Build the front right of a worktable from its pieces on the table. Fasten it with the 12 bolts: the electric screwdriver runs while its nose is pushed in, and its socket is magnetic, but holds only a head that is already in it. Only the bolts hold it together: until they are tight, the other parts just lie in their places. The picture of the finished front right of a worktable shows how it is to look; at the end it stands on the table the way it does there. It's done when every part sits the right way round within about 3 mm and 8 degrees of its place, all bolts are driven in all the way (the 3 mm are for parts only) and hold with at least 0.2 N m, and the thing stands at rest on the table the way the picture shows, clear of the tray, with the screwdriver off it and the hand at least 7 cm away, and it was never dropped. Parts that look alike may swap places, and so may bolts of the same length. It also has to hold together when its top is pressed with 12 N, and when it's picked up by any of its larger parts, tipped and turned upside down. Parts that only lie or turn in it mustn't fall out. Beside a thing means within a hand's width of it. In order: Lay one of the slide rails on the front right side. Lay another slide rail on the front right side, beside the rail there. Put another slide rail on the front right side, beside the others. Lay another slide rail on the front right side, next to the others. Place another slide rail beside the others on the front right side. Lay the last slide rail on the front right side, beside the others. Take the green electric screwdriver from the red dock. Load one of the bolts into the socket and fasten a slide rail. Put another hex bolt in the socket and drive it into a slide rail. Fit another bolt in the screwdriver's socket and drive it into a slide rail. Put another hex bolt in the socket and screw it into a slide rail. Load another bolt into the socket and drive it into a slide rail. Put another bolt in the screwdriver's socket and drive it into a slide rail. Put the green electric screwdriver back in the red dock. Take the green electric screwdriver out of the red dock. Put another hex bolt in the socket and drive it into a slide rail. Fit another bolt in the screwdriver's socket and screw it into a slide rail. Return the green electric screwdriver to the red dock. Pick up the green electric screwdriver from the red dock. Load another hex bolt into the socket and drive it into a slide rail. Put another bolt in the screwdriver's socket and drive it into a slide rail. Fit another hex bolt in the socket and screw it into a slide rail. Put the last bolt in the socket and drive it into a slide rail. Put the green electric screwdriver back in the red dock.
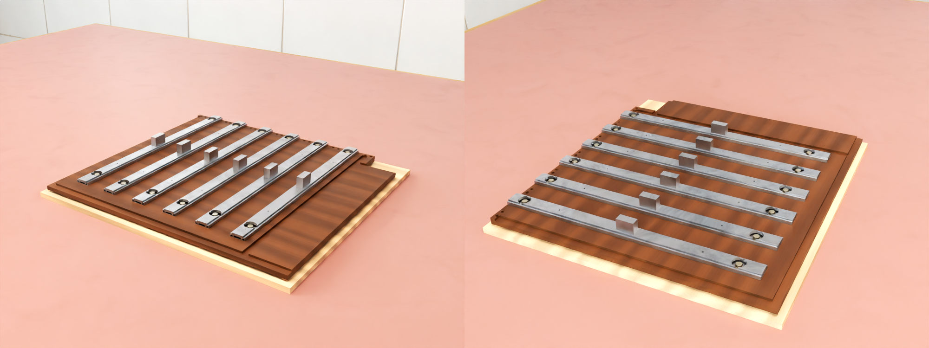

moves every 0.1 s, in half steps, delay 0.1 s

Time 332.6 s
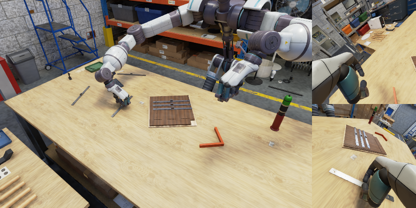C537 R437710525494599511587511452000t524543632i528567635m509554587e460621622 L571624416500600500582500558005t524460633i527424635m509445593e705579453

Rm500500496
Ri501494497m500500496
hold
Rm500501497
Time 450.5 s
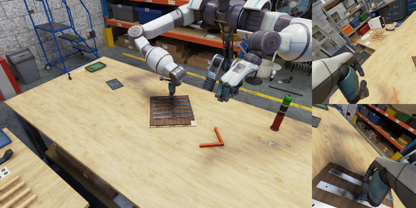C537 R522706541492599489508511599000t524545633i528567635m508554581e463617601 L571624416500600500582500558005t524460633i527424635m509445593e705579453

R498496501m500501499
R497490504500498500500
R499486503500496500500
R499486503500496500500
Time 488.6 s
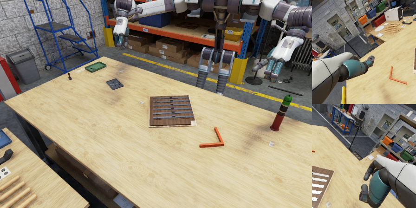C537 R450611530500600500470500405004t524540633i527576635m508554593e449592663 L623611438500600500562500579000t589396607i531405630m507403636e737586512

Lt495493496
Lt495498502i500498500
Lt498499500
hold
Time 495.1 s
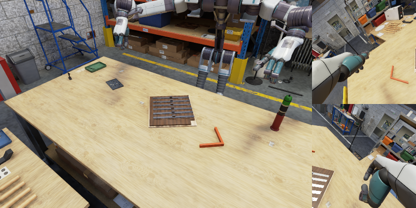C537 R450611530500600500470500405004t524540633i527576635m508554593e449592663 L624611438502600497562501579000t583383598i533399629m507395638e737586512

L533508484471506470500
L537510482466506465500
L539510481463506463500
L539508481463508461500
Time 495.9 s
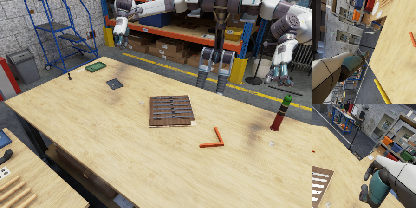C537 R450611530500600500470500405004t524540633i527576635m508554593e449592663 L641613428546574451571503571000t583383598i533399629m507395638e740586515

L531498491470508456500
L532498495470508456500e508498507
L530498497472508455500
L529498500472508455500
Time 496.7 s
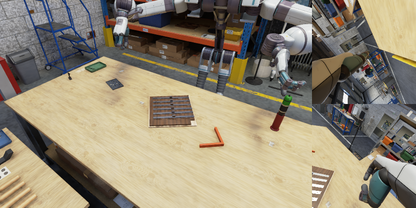C537 R450611530500600500470500405004t524540633i527576635m508554593e449592663 L654609426566507425575482564000t583383598i533399629m507395638e744587519

L523496503475506452500
L520498506476506454500
L516500509477506452500
L514498509477506452500
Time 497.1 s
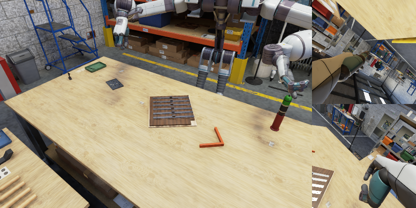C537 R450611530500600500470500405004t524540633i527576635m508554593e449592663 L659607427558472424570469565000t583383598i533399629m507395638e747587522

L513498512477506452500e514490515
L509500514479506451500
L509498514479506451500
L510506516479506451500
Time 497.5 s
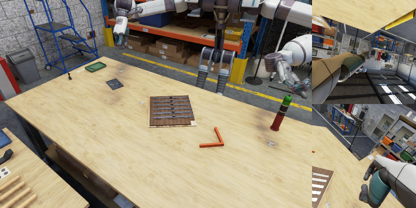C537 R450611530500600499470500405004t524540633i527576635m508554593e449591664 L660605429539442429559456568000t583383598i533399629m507395638e750586526

L508502519477506452500
L506502519477504452500
L504504520479504451500
L505508521479506451500
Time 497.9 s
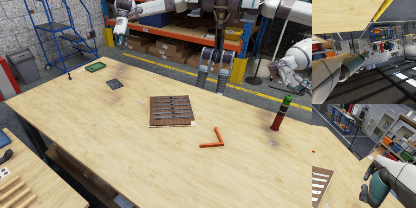C537 R450611530500600500470500405004t524540633i527576635m508554593e449591664 L660604434511422439544449574000t583383598i533399629m507395638e754584530

L505508523479506451500
L504512526477506452500
L504512526477506452500
L502514526477506452500
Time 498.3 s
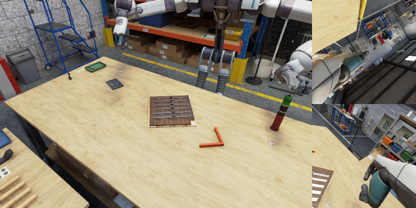C537 R450611530500600500470500405004t524540633i527576635m508554593e449591664 L660606440479414453529448581000t583383598i533399629m507395638e758581535

L502518528477506452500
L500520529477506454500
L503522530477506454500
L503522530475508452500
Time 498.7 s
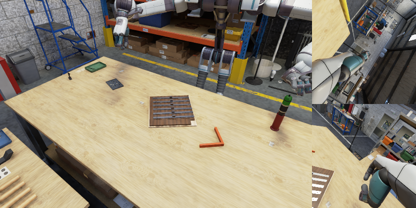C537 R450611530500600500470500405004t524540633i527576635m508554593e449591664 L658610446448421468515455588000t583383598i533399629m507395638e761577539

L502522528475508452500
L503524530476508454500
L503528534474510455500
L503532534474510455500
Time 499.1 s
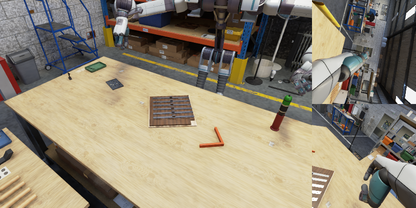C537 R450611530500600500470500405004t524540633i527576635m508554593e449591664 L658616454422439485507468594000t583383598i533399629m507395638e764572544

L503536534474512455500
L506536538474512455500e513482524
L507536539474512455500
L507536541474514455500
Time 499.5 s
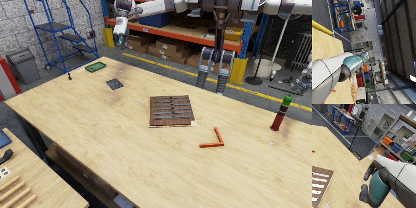C537 R450611529500600500470500405004t524540633i527576635m508554593e449591664 L658625462406467501507484599000t583383598i533399629m507395638e766568548

L509540541474514457500
L507548531478512466500
L503558522487508476500
L501562512493504487500
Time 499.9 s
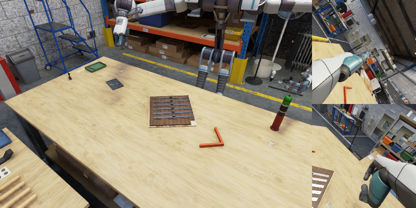C537 R450611530500600500470500405004t524540633i527576635m508554593e449591664 L659636471401496513513499599000t583383598i533399629m507395638e768564552

L501560504
L500560500
L498560498
L498560500
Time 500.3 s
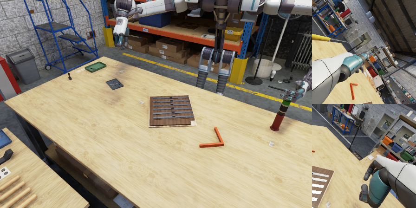C537 R450611529500600500470500405004t524540633i527576635m508554593e449591664 L659649472401500514514500599000t583383598i533399629m507395638e766569547

L498558502
L500552500
L500546500
L498526500
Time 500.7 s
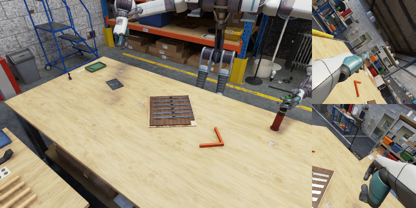C537 R450611530500600500470500405004t524540633i527576635m508554593e449591664 L659661472401499514514500599000t583383598i533399629m507395638e763577542

L498510500
hold
hold
hold
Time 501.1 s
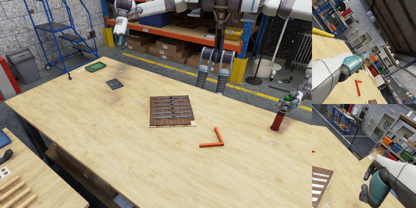C537 R450611530500600500470500405004t524540633i527576635m508554593e449591664 L659663472401500514514500599000t583383598i533399629m507395638e762579541

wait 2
L498498498501500504500
L495496497501500506500
L493496495501500506500
L492496493501500506500
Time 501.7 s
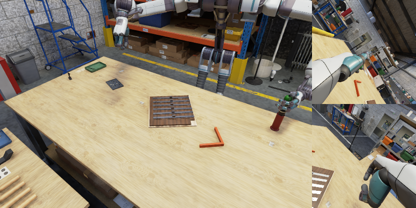C537 R450611530500600500470500405004t524540633i527576635m508554593e449591664 L658663471401497514514500599000t583383598i533399629m507395638e761580540

L492496493501500506500
L495496495499500506500
L493496495499500506500
L491496496502500508500
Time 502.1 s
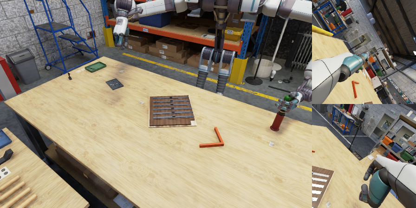C537 R450611530500600500470500405004t524540633i527576635m508554593e449591664 L657662470401493514514501599000t583383598i533399629m507395638e760582539

L493496495502500508500
L495496495501500506500
hold
hold
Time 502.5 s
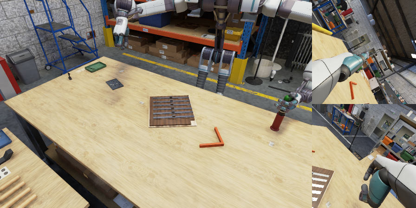C537 R450611529500600500470500405004t524540633i527576635m508554593e449591664 L655660469402488514514500599000t583383598i533399629m507395638e759584538

Li500503499m500503499
Li499514493m500515492
Li499516492m500517491
Li499515491m500516490
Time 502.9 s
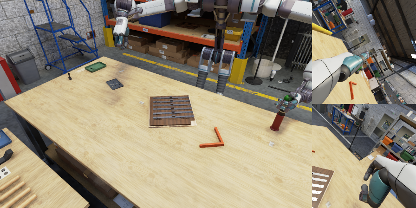C537 R450611530500600500470500405004t524540633i527576635m508554593e449591664 L655660469402488514514500599000t583383598i532408625m507405633e759584538

Li500513489m500514488
Li500511489m500513488
Li500510488m500511487
Li500508488m500509486
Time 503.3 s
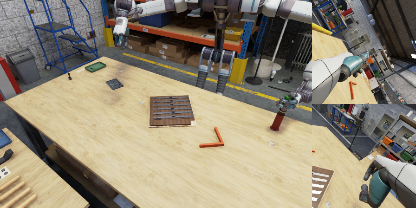C537 R450611530500600500470500405004t524540633i527576635m508554593e449591664 L655660469402488514514500599000t583383598i532425612m507423618e759584538

Li500504495m500508486
Li500498503m500509486
Lm500509485
Li500501499m500500499
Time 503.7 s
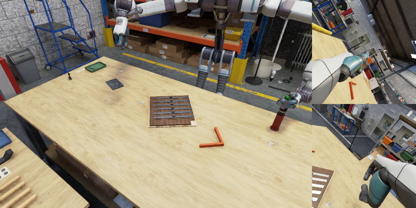C537 R450611530500600500470500405004t524540633i527576635m508554593e449591664 L655660469402488514514500599000t584383598i532428608m507433602e759584538

Li500501498m500500499
Lm500500499
Li500502497m500501498
hold
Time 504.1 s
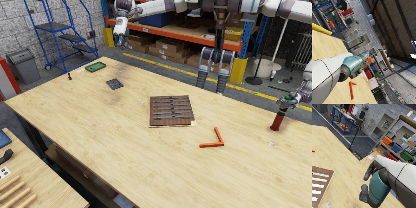C537 R450611530500600500470500405004t524540633i527576635m508554593e449591664 L655660469402487514514500599000t584383598i532429607m507435601e759584538

Li500502497m500501498
Lm500501497
Li500502498
Lm500501497
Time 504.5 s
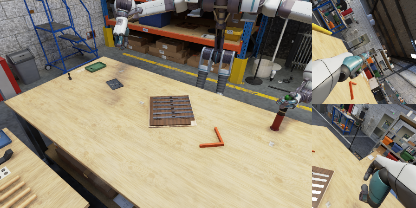C537 R450611530500600500470500405004t524540633i527576635m508554593e449591664 L655660469402488514514500599000t584383598i532430605m507435601e759584538

Li500502498
Lm500501497
Li500502498
hold
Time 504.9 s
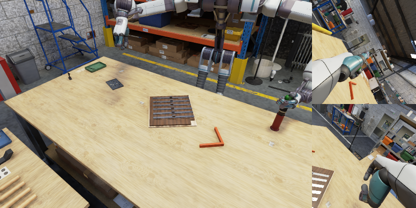C537 R450611530500600500470500405004t524540633i527576635m508554593e449591664 L655660469402488514514500599000t584383598i532431605m507436600e759584538

Lm500501497
Li500501497
hold
Li500501497m500501497
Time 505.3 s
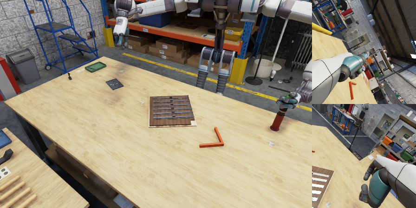C537 R450611530500600500470500405004t524540633i527576635m508554593e449591664 L655660469402487514514500599000t584383598i532432604m507436600e759584538

hold
hold
Li500501498
L502498500m500501497
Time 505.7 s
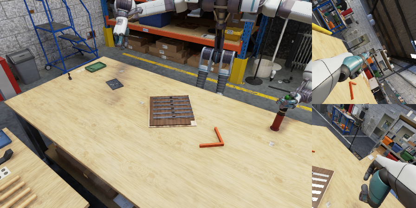C537 R450611530500600500470500405004t524540633i527576635m508554593e449591664 L655660469402488514514500599000t584383598i532432604m507437600e759584538

L502484502
L502468500i500501497
L502452498i500501497m500501497
L500442498
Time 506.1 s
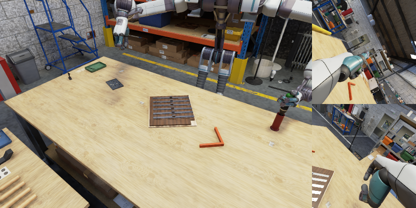C537 R451611529500600500470500405004t524540633i527576635m508554593e449591663 L655656469402487514514500599000t584383598i532433603m507437599e760582539

L498436500i500501498m500501497
L498436502
L500438500i500501497
L500440498m500501497
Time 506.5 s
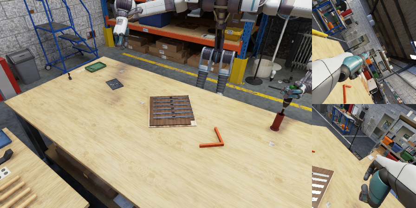C537 R450611529500600500470500405004t524540633i527576635m508554593e449591664 L655643469402487514514500599000t585383598i532434603m507438598e764574543

L500436498i500501497
L500438500
L500446502i500501497m500501497e514476528
Re500504498 L500460502
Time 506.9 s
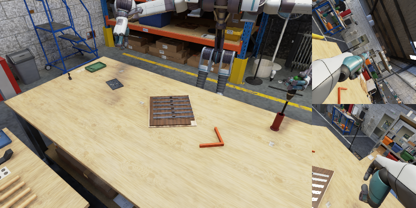C537 R450611529500600500470500405004t524540633i527576635m508554593e449591664 L655630469402487514514500599000t585383598i532435602m507439598e767566548

L500478500498500498500
Li500501497
Lm500501497
hold
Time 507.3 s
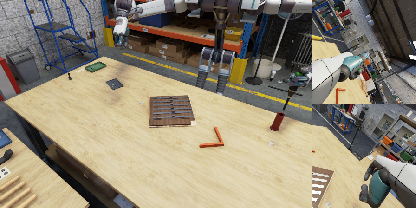C537 R450610529500600499470499405004t524540633i527576635m508554593e449592663 L655626469402487514514501599000t585383598i532435602m507439598e768565552

L500500502i500501497
hold
hold
Li500501497m500501497
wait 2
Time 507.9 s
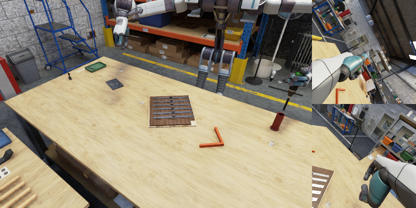C537 R450611529500600500470500405004t524540633i527576635m508554593e449592663 L655626469402487514514500599000t585383598i532435602m507440597e768565551

Li500501497
Lm500501497
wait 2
Li500501497
hold
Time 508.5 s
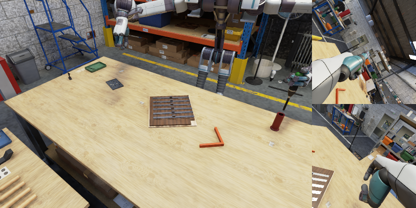C537 R450611529500600500470500405004t524540633i527576635m508554593e449592663 L655626469402487514514500599000t585383598i532436602m507440597e768565551

hold
hold
hold
hold
hold
hold
Li500501497
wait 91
R497506507500496500500 L483500508502500500500
R493512514500488500500t500504499i500497499m500500499 L460502515505500503500
R485526526500478500500t501508497i501493497m500499496 L445504518506500507500m500501497
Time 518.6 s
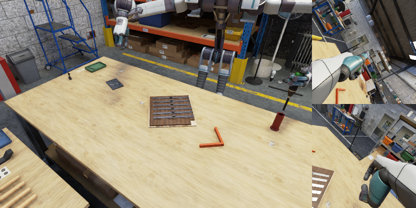C537 R450611530500600500471500404004t524540633i527576635m508554593e449592664 L654627470402487514514500599000t585383598i532436602m507441597e768565551

R477538536500470498500t501511495i501490495 L441504521506500507500
R471552545500462498500t501508497i501492497m500500496 L430506526508500508500
R472558547500456498500t499495502i499504503m500500499 L417506533510500510500i500501497
R470562550500454498500t499493504m500500503 L405508535513500512500
